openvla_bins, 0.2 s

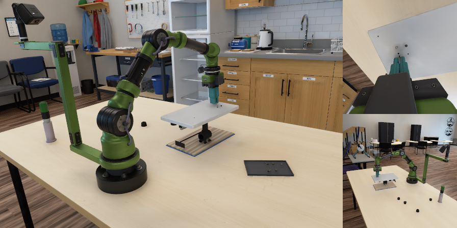R 193 -61 1205, 11 94 32, -77 28 -58, 6. Camera 1258, -6 -95 -32

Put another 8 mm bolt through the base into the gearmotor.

128 130 129 126 129 126 10
